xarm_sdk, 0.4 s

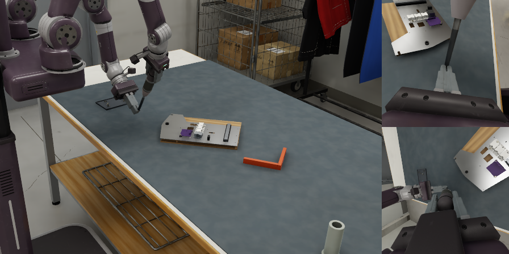R 431 -103 239, 19 49 -85, 19 -87 -46, 36. L 410 -1 64, 9 -74 -66, -99 -13 1, 2. Base. Camera -430 -1482 845, 54 71 -45, 80 -59 2
right.set_servo_cartesian([431.1, -103.5, 239.3, -151.9, -15.1, 4.6])
right.set_gripper_position(322)
left.set_servo_cartesian([410.4, -1.1, 63.5, 179.3, -48.4, -82.1])
left.set_gripper_position(16)
base.move(0.0, 0.0, 0.0)

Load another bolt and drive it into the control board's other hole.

right.set_servo_cartesian([430.8, -101.3, 237.6, -151.4, -15.1, 4.5])
right.set_gripper_position(242)
left.set_servo_cartesian([410.4, -1.7, 64.9, 179.3, -48.7, -82.3])
left.set_gripper_position(0)
base.move(0.0, -0.1, 0.0)
